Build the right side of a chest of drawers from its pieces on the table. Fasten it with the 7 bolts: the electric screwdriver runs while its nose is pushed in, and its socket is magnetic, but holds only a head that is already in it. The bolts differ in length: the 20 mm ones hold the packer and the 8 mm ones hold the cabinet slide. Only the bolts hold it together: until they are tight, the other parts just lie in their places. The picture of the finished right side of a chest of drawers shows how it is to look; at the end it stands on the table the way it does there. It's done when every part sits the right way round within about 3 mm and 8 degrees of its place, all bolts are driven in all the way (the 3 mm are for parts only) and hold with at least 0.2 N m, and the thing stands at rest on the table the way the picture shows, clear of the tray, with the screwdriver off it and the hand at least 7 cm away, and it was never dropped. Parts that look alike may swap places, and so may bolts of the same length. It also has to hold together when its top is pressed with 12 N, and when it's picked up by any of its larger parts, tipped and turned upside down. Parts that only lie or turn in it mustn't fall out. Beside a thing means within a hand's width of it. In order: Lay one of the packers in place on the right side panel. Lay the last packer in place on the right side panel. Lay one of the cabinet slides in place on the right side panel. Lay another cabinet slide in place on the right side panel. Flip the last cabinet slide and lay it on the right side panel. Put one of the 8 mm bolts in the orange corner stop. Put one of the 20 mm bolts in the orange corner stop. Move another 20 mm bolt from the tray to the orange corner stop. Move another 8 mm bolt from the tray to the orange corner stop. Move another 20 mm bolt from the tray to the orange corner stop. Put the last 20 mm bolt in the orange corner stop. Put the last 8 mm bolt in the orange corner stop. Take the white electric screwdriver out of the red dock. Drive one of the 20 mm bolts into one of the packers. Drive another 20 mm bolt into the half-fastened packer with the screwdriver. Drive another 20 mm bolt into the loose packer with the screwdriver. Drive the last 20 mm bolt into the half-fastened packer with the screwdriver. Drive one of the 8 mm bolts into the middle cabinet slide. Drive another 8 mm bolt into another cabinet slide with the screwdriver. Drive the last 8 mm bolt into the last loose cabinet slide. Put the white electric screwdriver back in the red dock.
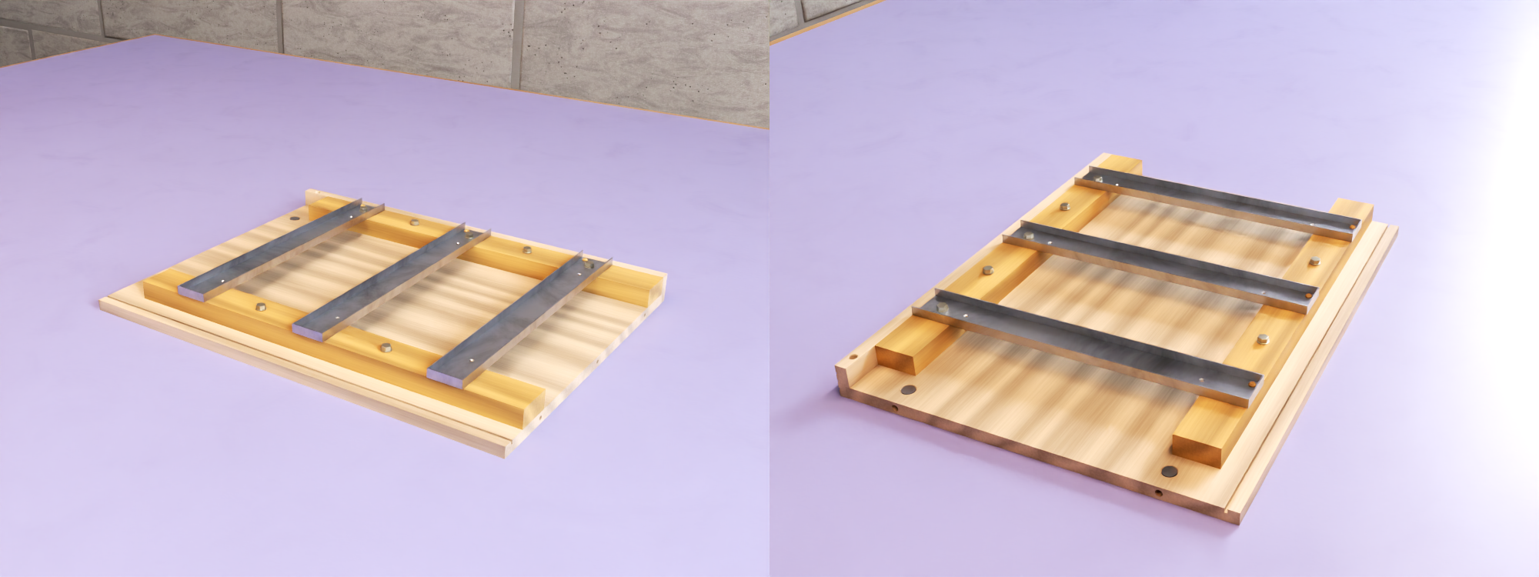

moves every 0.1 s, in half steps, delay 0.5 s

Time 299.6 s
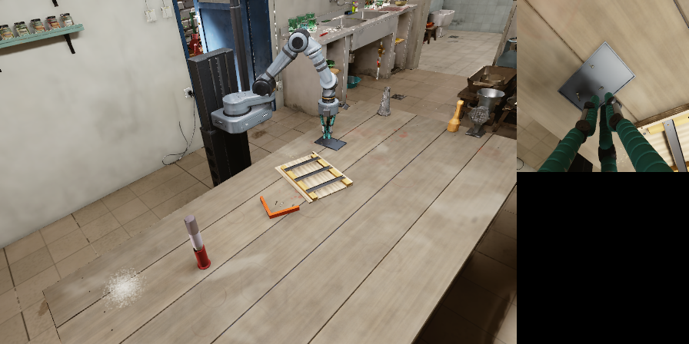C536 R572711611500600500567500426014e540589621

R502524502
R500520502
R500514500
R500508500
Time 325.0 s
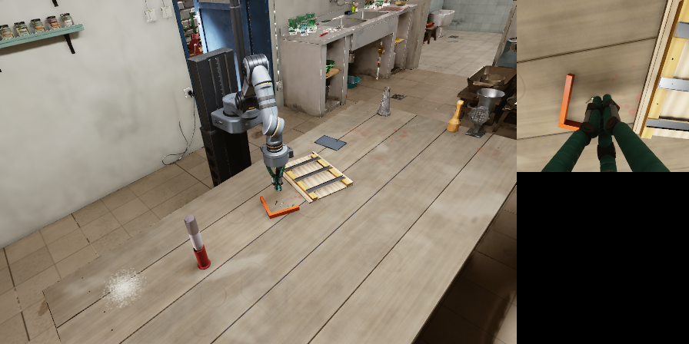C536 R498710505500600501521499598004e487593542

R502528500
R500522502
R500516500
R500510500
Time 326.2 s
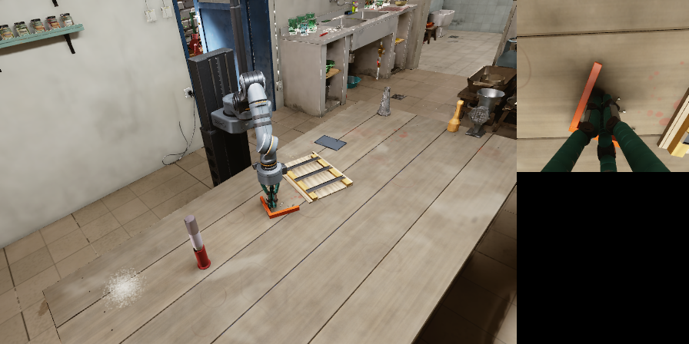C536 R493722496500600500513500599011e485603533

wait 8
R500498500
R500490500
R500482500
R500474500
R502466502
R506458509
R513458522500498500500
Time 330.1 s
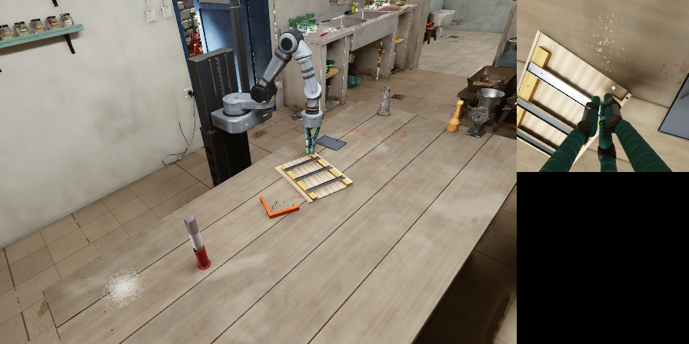C536 R547710583493599492479507597010e530583601

R542502568500492500500
R532500552500494500500
R519500531500496500500
R509500512
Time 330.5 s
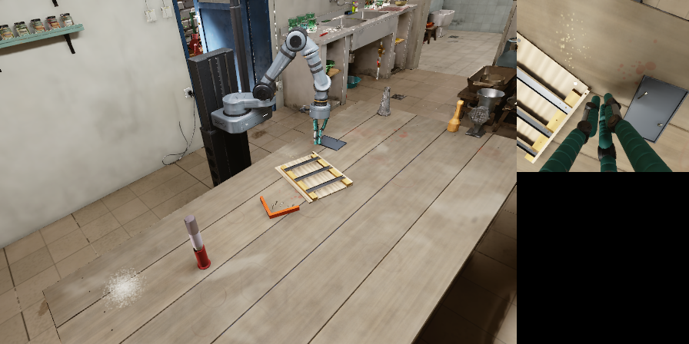C536 R559710602491599490471507595010e538586616

R503500503
hold
hold
hold
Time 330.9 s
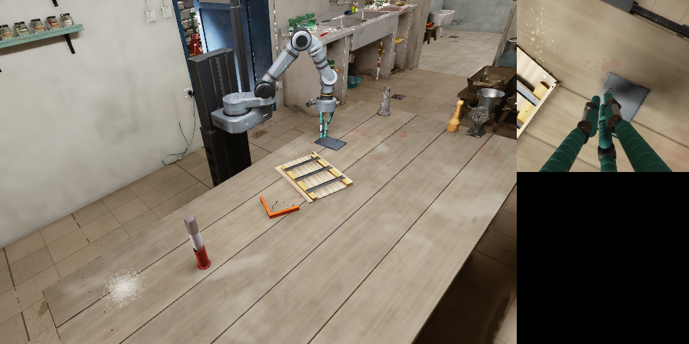C536 R568710615490599489467508594010e542588625

R500500498
hold
hold
R498502500
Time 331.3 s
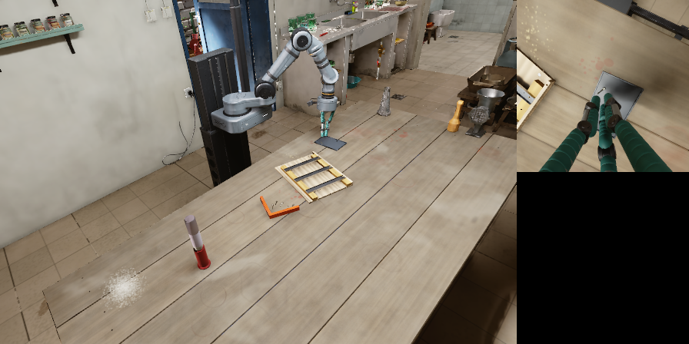C536 R568710616490599489466507594010e542589625

R496504501
R492512502
R486522503
R486528503
R490528502
R496526501
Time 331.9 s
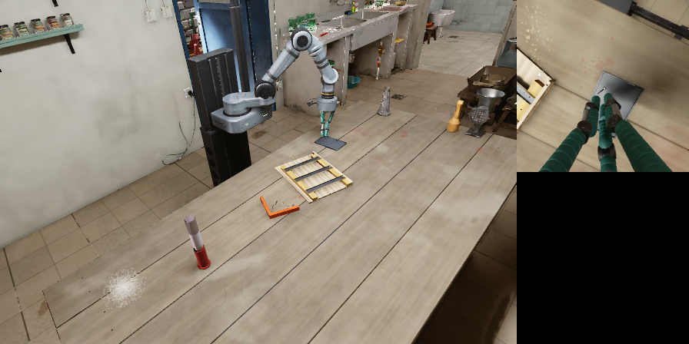C536 R568710616490599489466507594010e542589625

R498522500
R500518500
R500514500
R500510500
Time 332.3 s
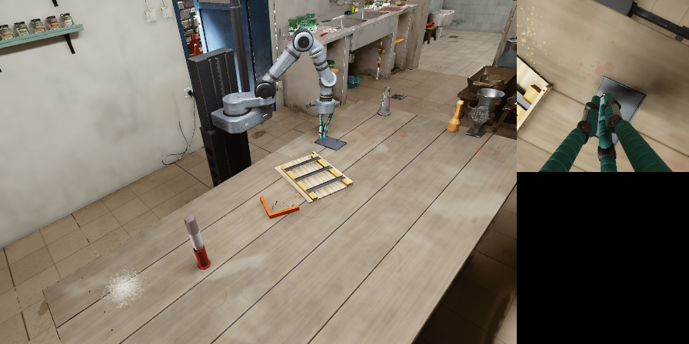C536 R566714617490599489466507594010e544590625

R500506500
hold
R500500500500500500490
hold
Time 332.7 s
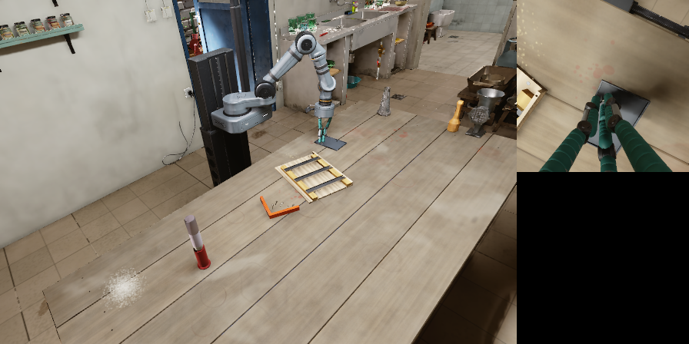C536 R565720617490599489466507594010e547594625

hold
hold
hold
hold
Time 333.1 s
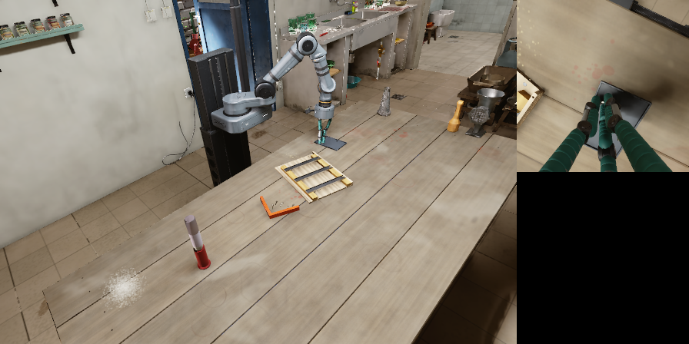C536 R565721617490599489466507594010e548594625

hold
hold
hold
hold
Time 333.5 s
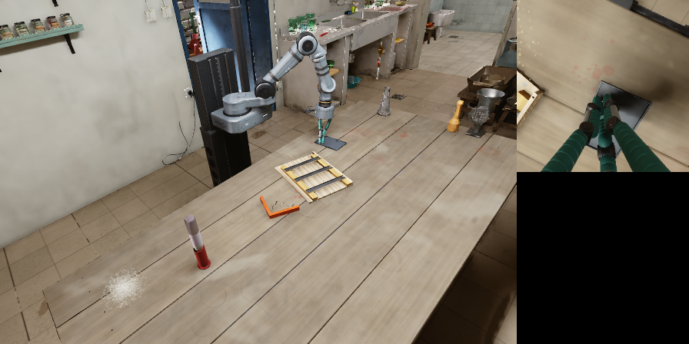C536 R565721617490599489466507594005e548594625

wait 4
R500498500
R500492500
R500484500
R500474500
R500464498
R493460489500502500500
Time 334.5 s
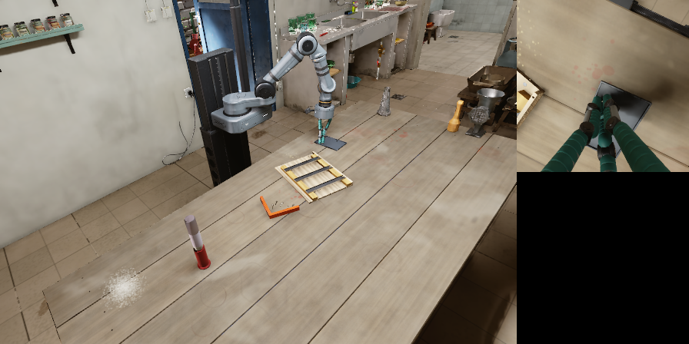C536 R565721617490599489466507594005e548594625

R487460476500504500500
R475470454502508500500
R467482434502512498500
R457494419502516498500
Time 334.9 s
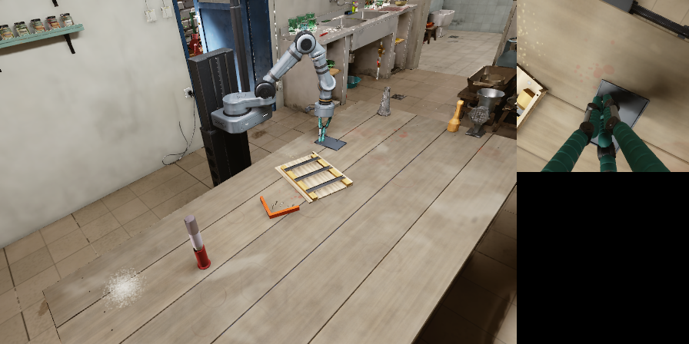C536 R565716617491599489466507594005e544590625

R452498412500516498500
R451500409500516498500
R451502409500516498500
R451502410500518498500
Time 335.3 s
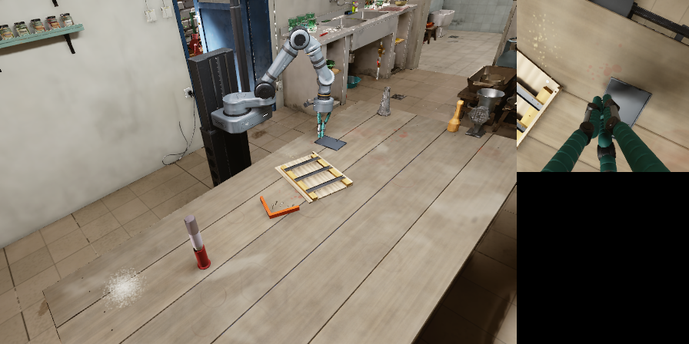C536 R561709609491599490470507595005e537585618

R449500411499518496500
R451498410499516496500
R451498409502516498500
R451500409502516498500
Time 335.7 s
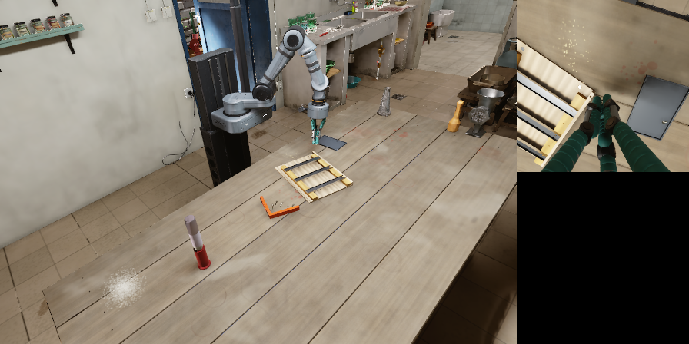C536 R551709590492599492482507598005e530583603

R449500409500516498500
R449500409500518498500
R451498410502518498500
R453500410502516498500
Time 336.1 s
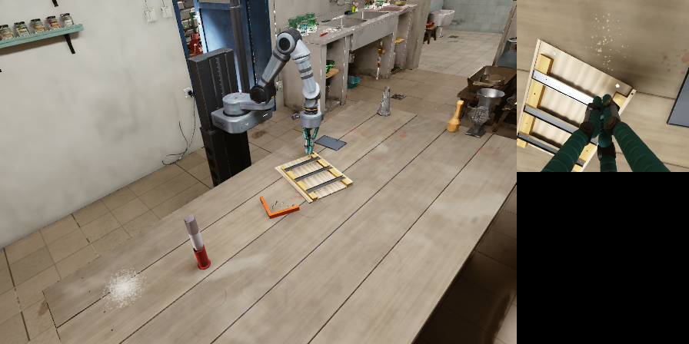C536 R541709573494600493494507600005e524582592

R453502410499516496500
R451502410499518496500
R451500410500516498500
R451498409502516498500
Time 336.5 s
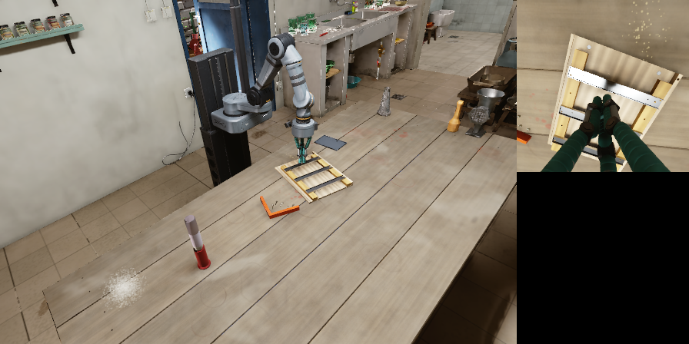C536 R529709551495600495508505600005e513583573

R451500409502518498500
R449500411500518498500
R451500410500516498500
R451500410500516498500
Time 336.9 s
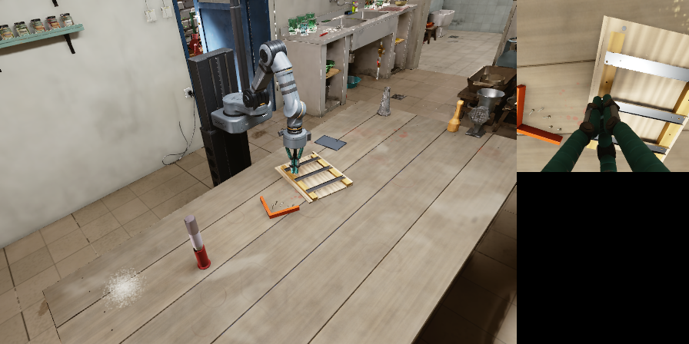C536 R520709534497600496519504598005e505585563

R452502412500516498500
R458508421500514498500
R465514434500512498500
R477524454500508498500
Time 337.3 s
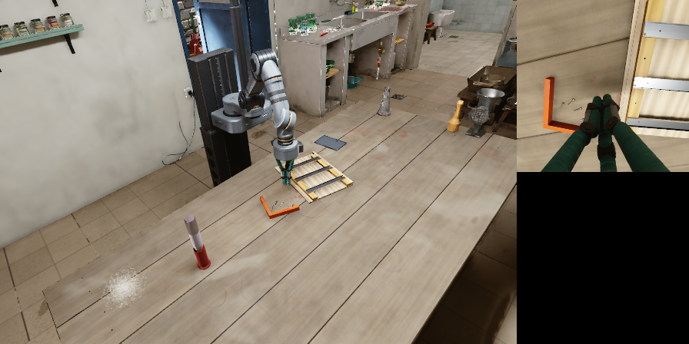C536 R509709514498600498532502595005e496590550

R488532474498504498500
R495534489
R500532498
R500528502500500500500
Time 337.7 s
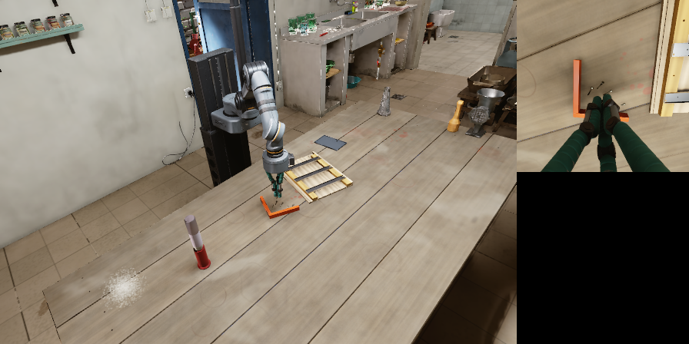C536 R498710494499600500544500590005e486599536

R500520500
R500514500
R500510500
R500506500
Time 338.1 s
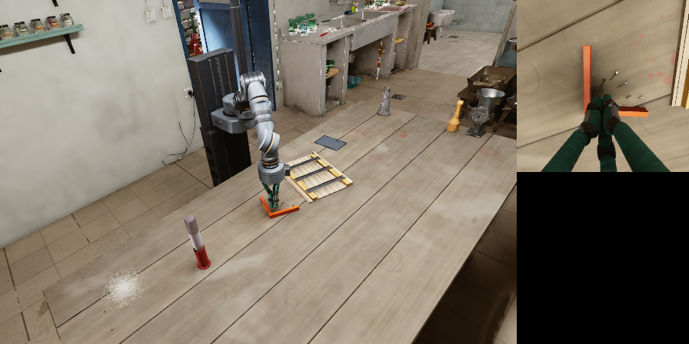C536 R495717488500600500546500589005e485605532

R500504500500500500514
R500502500500500500504
hold
hold
